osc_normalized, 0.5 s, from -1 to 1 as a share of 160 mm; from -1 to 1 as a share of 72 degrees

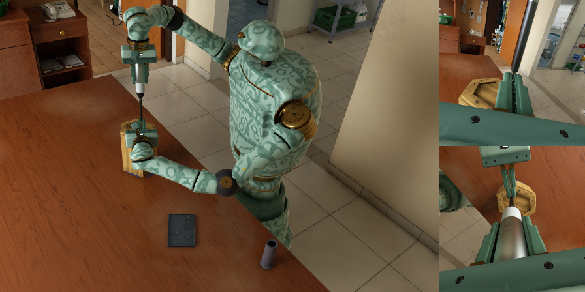R 522 -113 441, 0 0 -100, 99 -17 0, 31. L 525 -102 265, -26 -97 0, -97 26 0, 2. Base. Camera 835 1080 1133, -38 -69 -62, -90 42 9

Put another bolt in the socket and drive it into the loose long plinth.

[0.000, 0.000, 0.000, 0.000, 0.000, 0.000, 1.00, -0.002, 0.001, 0.051, 0.000, 0.000, 0.000, 0.90, 0.000, 0.000, 0.000]
